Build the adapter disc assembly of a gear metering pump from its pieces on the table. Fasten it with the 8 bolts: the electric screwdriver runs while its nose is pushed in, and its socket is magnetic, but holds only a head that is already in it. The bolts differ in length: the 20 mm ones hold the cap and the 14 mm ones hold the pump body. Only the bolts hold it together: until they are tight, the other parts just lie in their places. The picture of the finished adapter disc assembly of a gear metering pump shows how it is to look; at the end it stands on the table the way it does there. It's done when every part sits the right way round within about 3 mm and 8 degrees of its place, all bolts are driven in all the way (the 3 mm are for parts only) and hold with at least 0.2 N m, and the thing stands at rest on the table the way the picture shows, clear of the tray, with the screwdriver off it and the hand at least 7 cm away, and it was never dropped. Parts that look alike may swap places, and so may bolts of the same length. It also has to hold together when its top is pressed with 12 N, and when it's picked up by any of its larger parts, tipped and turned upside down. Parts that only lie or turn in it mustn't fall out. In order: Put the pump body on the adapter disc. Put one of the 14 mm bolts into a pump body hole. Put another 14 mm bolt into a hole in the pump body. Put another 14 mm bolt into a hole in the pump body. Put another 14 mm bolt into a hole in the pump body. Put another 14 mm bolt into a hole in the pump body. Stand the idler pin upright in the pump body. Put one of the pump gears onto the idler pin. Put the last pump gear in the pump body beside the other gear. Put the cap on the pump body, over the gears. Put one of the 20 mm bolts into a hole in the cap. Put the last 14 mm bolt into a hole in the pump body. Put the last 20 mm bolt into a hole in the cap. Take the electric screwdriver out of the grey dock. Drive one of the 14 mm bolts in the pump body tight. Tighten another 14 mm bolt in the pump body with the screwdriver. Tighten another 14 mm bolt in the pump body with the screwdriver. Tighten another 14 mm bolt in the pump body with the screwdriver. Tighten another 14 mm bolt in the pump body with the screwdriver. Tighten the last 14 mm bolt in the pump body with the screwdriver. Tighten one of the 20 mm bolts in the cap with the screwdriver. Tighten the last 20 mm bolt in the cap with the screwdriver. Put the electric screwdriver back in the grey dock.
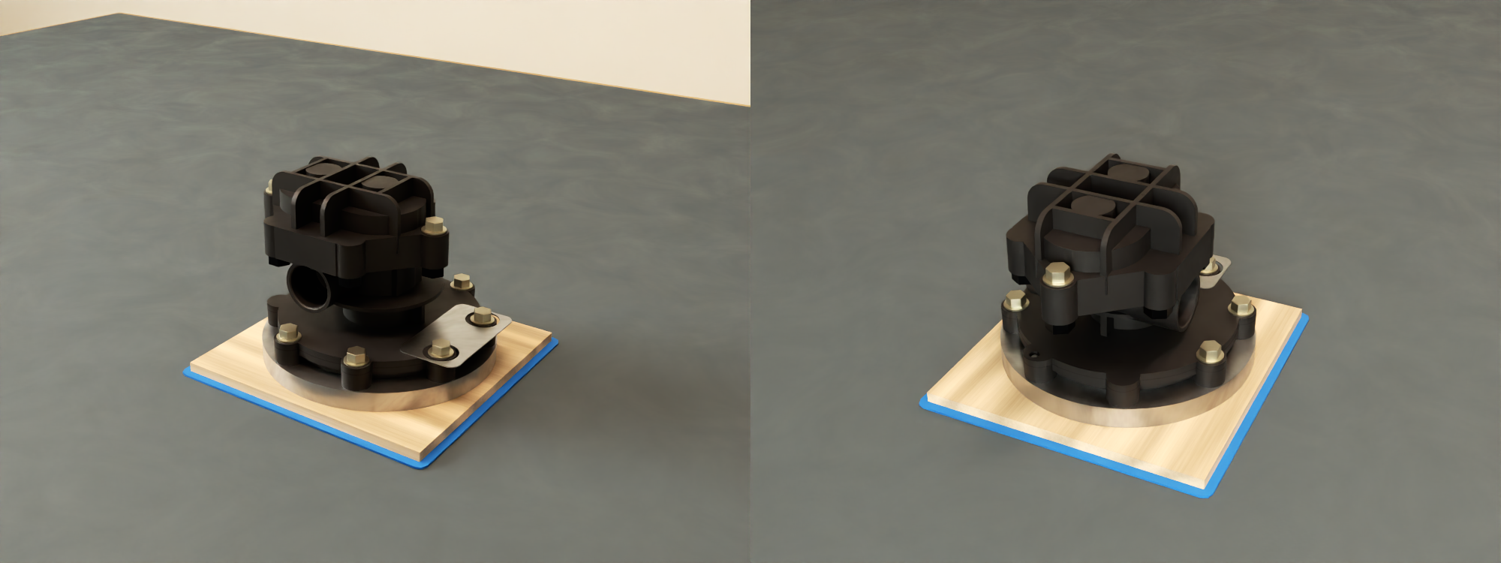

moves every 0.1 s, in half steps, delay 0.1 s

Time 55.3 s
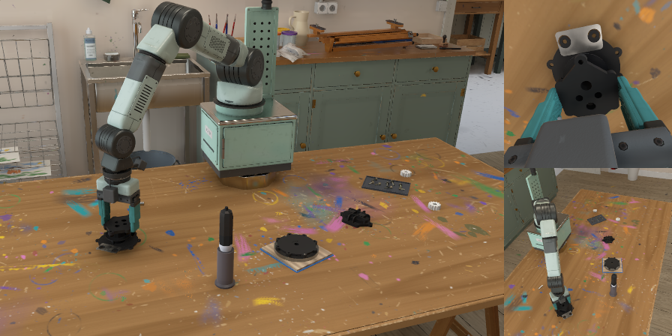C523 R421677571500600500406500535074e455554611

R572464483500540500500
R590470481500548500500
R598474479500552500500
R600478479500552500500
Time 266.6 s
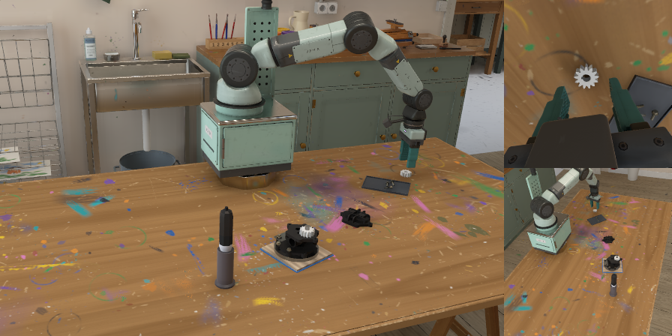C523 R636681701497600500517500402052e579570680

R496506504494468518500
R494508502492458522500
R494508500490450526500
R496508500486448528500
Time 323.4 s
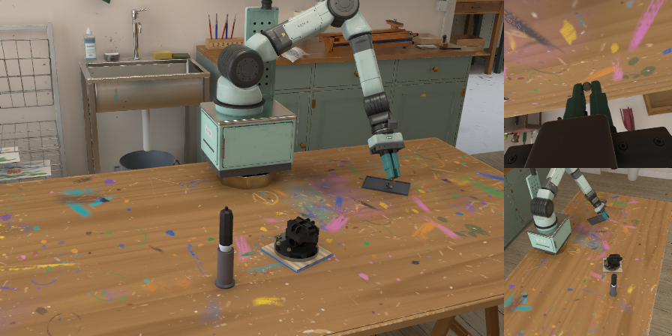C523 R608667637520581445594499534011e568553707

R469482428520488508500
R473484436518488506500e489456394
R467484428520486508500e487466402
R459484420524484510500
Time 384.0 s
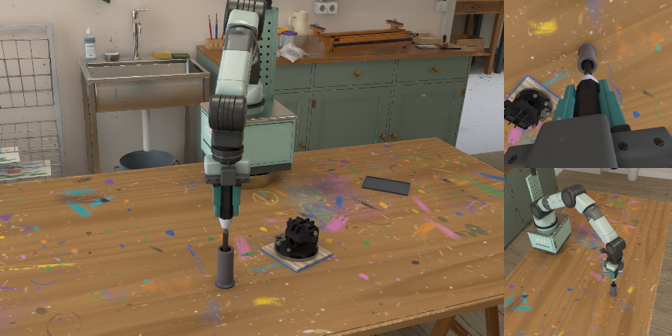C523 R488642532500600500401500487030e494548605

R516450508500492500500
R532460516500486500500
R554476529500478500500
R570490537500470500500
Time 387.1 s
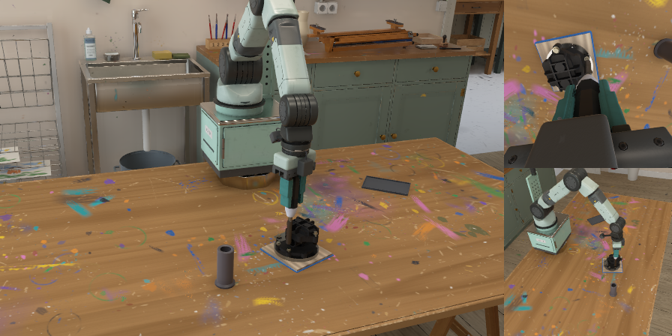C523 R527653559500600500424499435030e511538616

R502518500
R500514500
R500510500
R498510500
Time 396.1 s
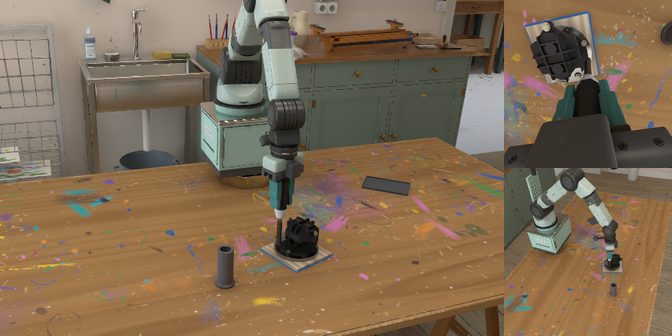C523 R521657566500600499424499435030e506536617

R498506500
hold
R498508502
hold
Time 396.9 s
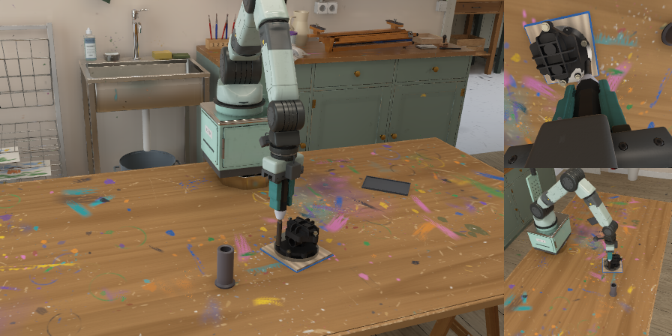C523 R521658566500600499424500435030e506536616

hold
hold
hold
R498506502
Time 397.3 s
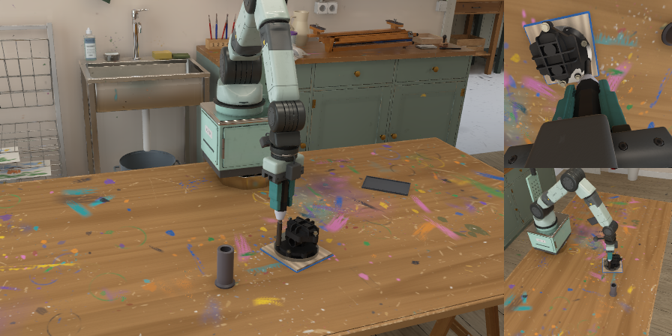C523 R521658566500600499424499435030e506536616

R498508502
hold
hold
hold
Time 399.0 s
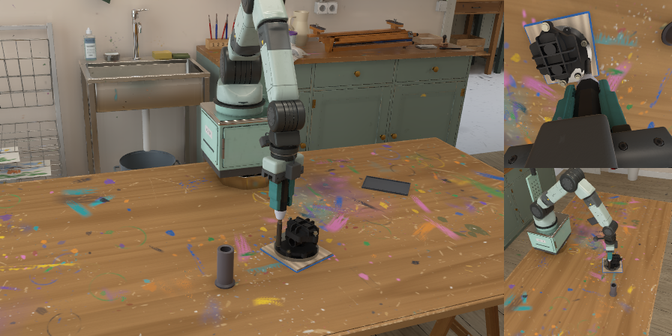C523 R520656567500600499424499435030e505535617

R498466518
R500472526
R502484538
R504490536
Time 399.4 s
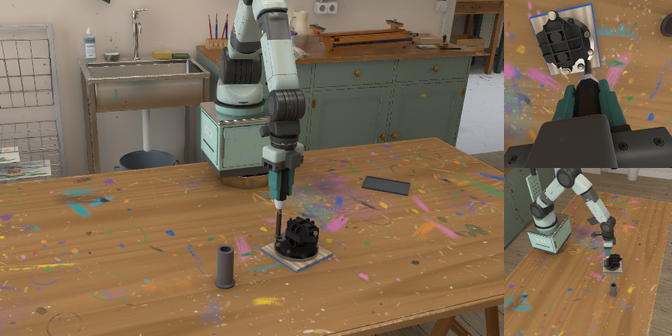C523 R520652572500600500424499435030e505530622

R506494524
R504496514
R502498506
hold
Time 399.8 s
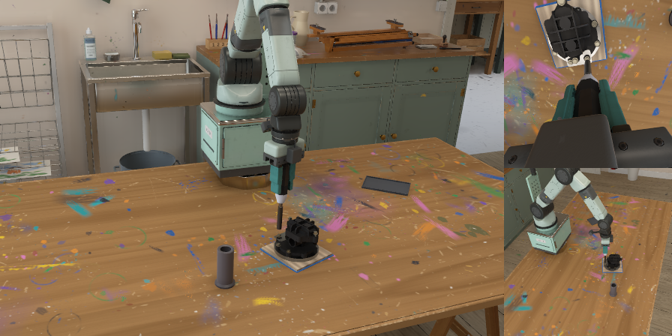C523 R521651576500600500424499435030e505528624

hold
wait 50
R500502500
R500510502
R500516502
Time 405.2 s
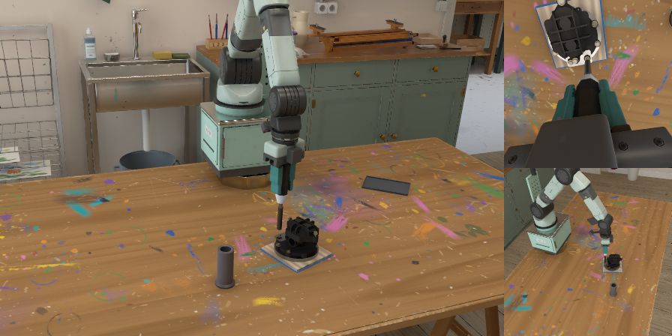C523 R521652576500600500424500435030e505529623

R500516500
R500514500
R500510500
R500508500
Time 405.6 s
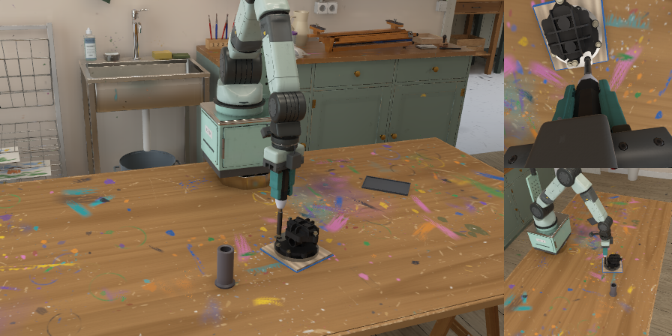C523 R521655576500600500424500435030e506531621

R500510500
hold
R500504500
R498504502
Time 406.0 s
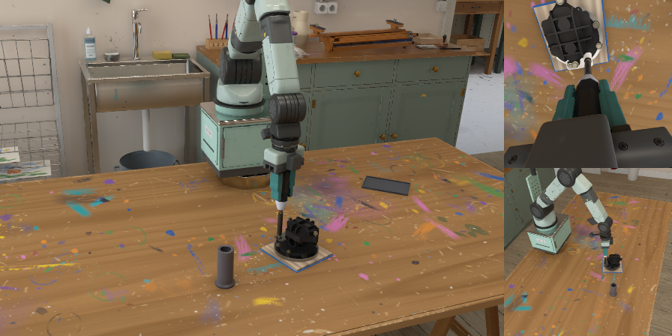C523 R522656576500600499424500435030e506531621

R498506502
hold
R498504502
R498506502
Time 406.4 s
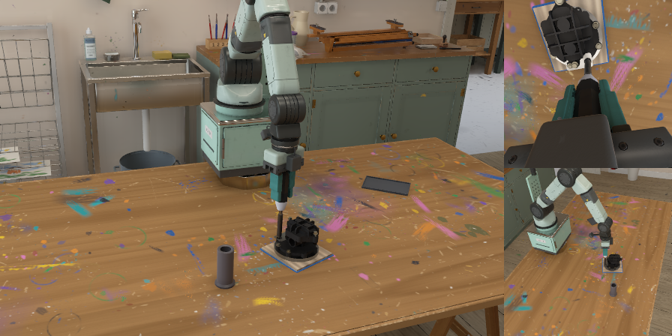C523 R521657576500600499424499435030e506531621

hold
R500506502
hold
R498506502
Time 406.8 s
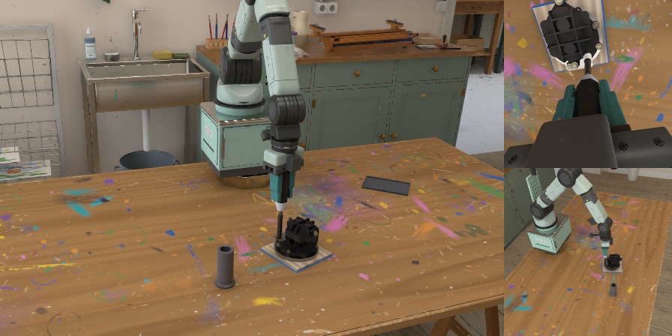C523 R521657576500600499424499435030e506531621

R498506500
hold
hold
R498508502
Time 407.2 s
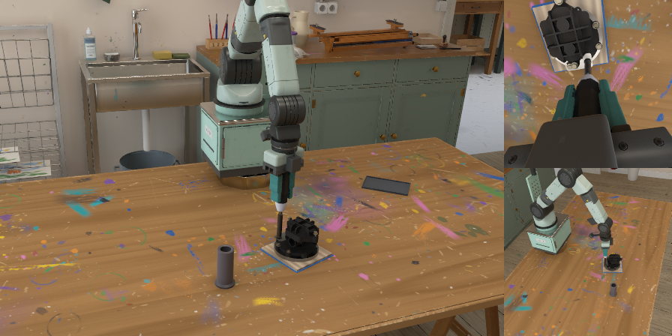C523 R521657576500600500424500435030e506532620

hold
hold
hold
hold
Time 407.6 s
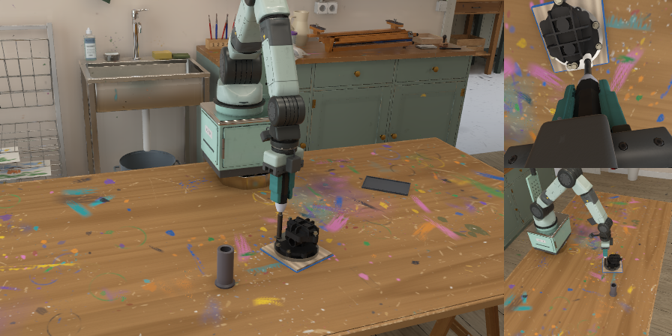C523 R521657576500600499424500435030e506532620

hold
R498506500
R498508500
hold
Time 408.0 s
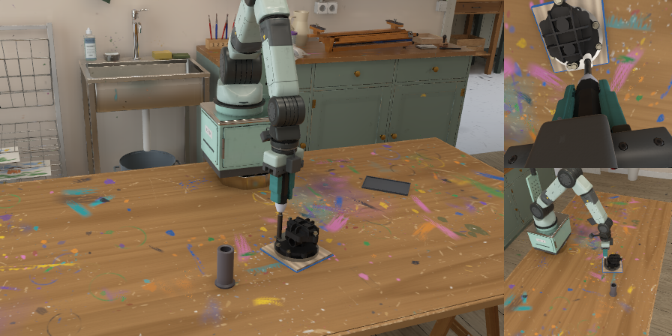C523 R521658576500600500424500435030e506532620

hold
hold
hold
R498506502
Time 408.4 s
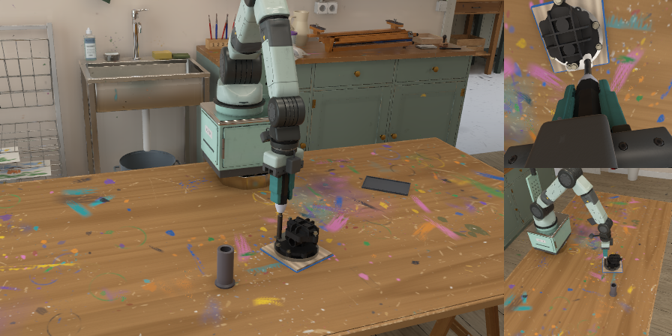C523 R521658576500600500424500435030e506532620

hold
hold
R498506500
hold
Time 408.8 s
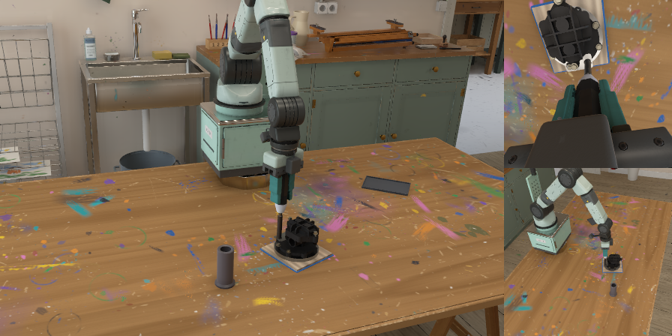C523 R521658576500600499424500435030e506532620

hold
R498506502
hold
hold
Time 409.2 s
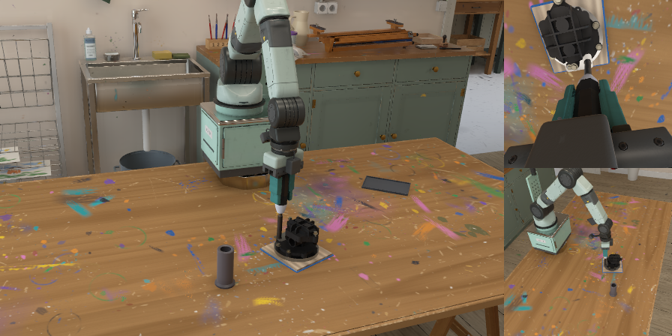C523 R521658576500600499424500435030e506532620

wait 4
R498500500
R498494500
R500486502
R502474504
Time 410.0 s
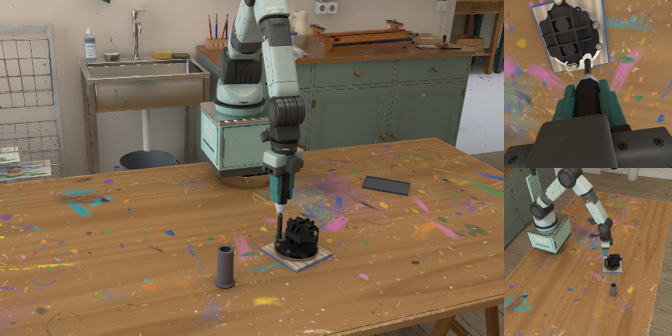C523 R521657576500600499424500435030e506532620

R508466510
R516470516
R524482524
R530490526
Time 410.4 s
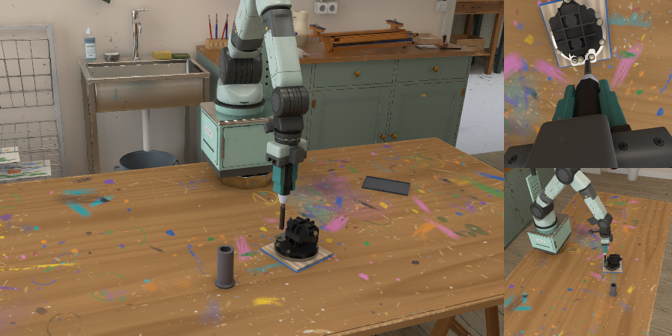C523 R525651580500600500424499435030e507528625

R526496518
R518498508
hold
R504498502
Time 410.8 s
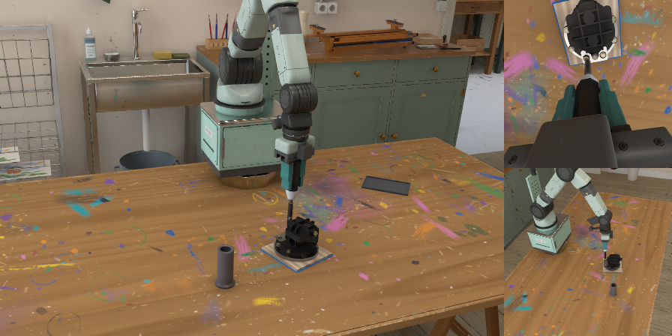C523 R528651582500600500424499435030e509527627

hold
hold
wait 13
R500502500
R500510500
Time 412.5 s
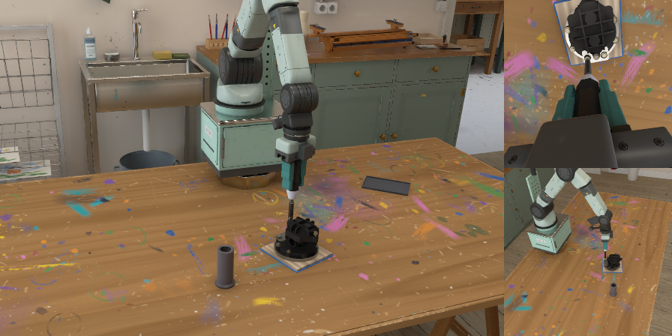C523 R529651582500600500424500435030e509527627

R500516502
R500518502
R500516500
R500510500
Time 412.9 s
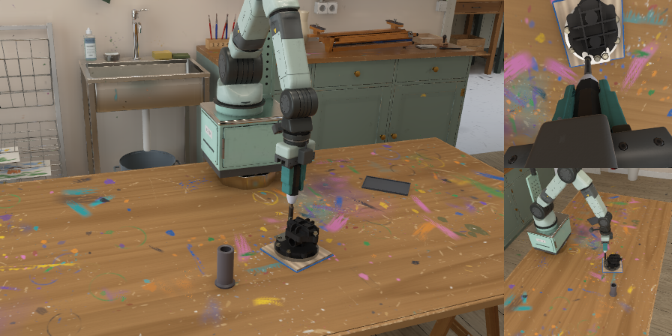C523 R529655582500600500424500435030e510529624

R500508500
hold
hold
R498506502
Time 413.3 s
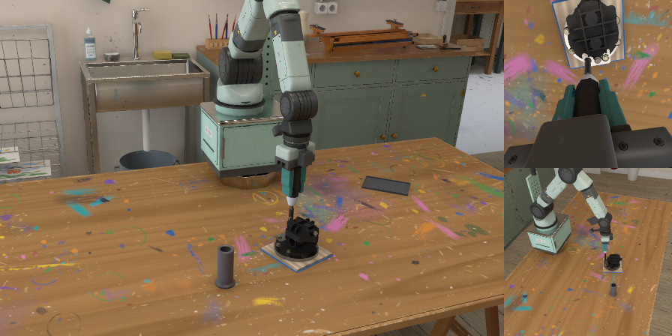C523 R529656582500600499424499435030e511529624

hold
hold
R498506500
hold
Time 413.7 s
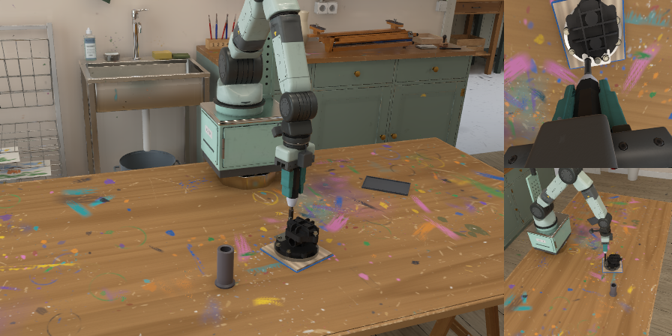C523 R529656582500600499424500435030e510530624

R500506500
hold
hold
R498506502
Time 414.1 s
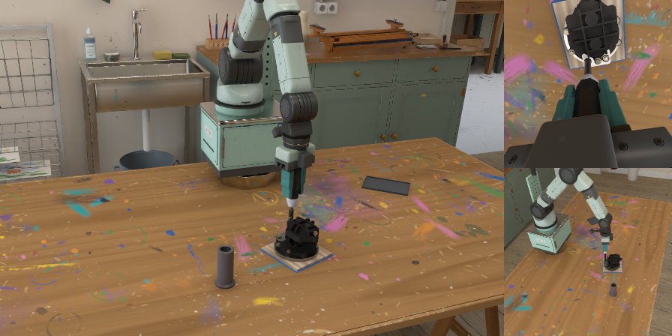C523 R529657582500600500424500435030e511530623

hold
hold
R500506500
hold
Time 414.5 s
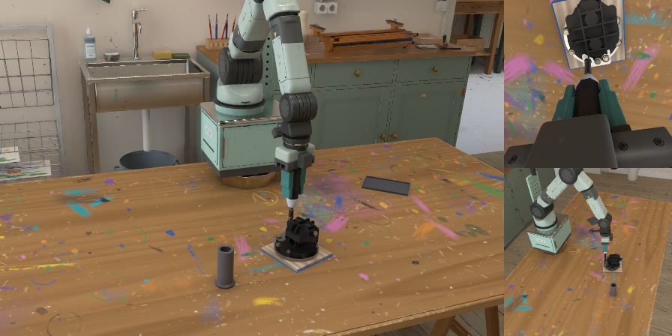C523 R529657582500600499424500435030e511530623

hold
hold
R500506500
hold
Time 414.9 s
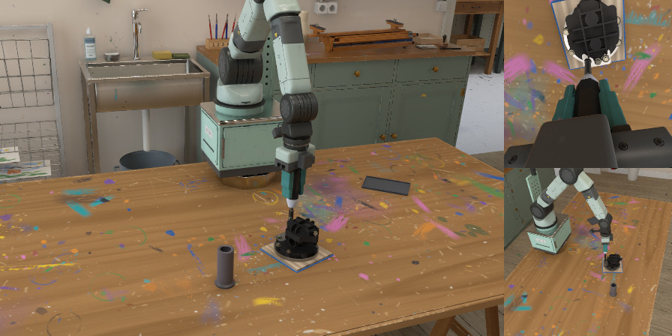C523 R529657582500600500424499435030e511530623

R500506500
hold
hold
R498506500
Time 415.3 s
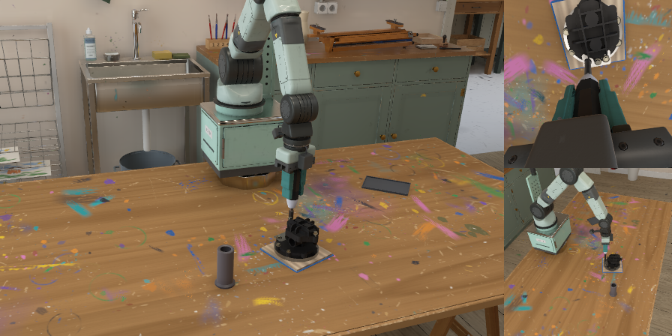C523 R529658582499600500424499435030e511531623

hold
hold
R500506500
hold
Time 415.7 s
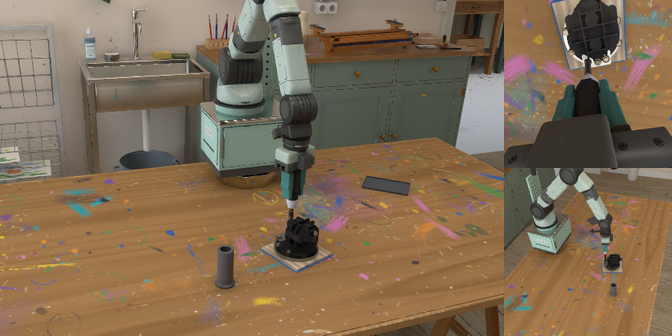C523 R529658582500600500424500435030e511531623

hold
hold
R500506500
hold
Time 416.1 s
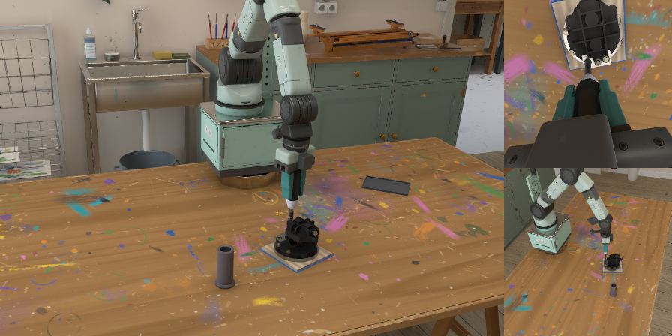C523 R529658582500600500424500435030e511531623

hold
R498506500
hold
hold
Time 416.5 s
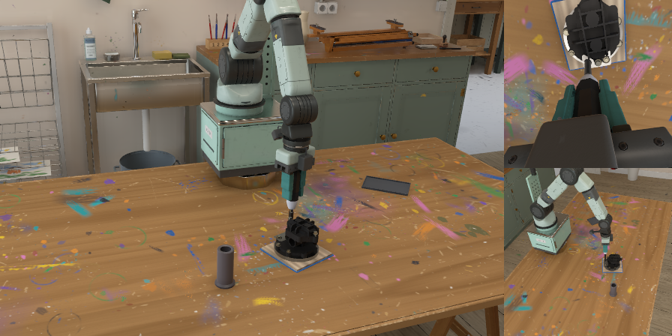C523 R529658582500600500424500435030e511531622

hold
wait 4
R500502502
R500498502
R500488502
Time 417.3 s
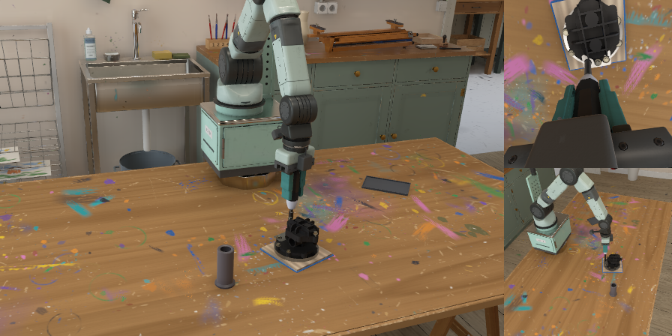C523 R529658582500600500424500435030e511531623

R502478502
R510470502
R522470502
R534478500
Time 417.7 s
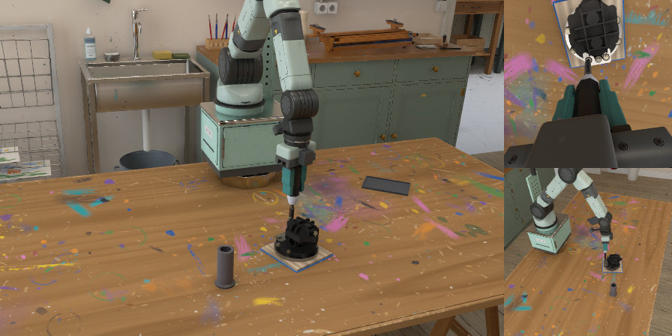C523 R530654582500600500424499435030e511528626

R540488496
R532496494
R522498492
R512498494
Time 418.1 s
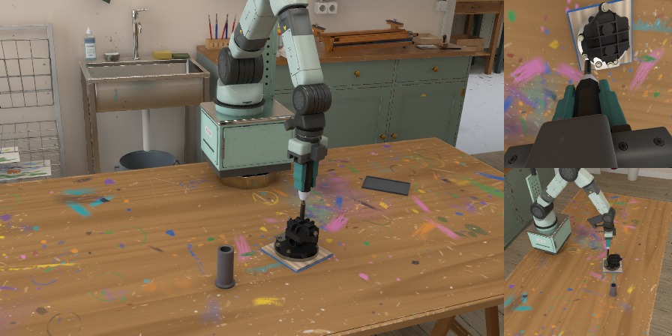C523 R537652582499600500424499435030e515529626

hold
hold
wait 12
R500500500
R500506500
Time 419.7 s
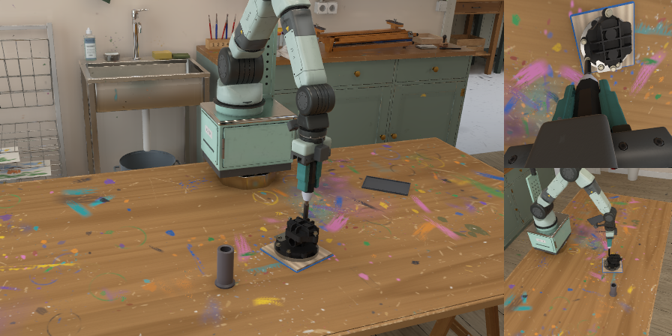C523 R538652581500600500424500435030e515529626

R500514502
R498516502
R498516500
R500512500
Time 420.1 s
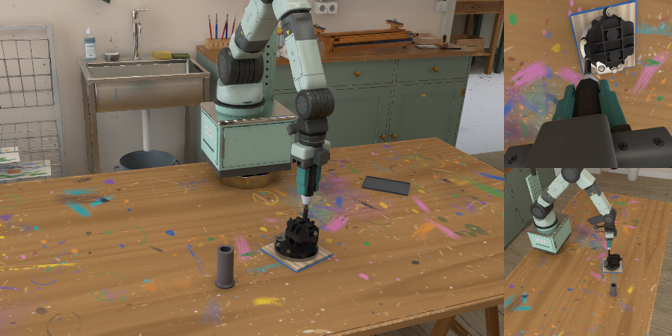C523 R538655581500600500424500435030e516531624

R500508500
R500506500
R500504500
R500506500
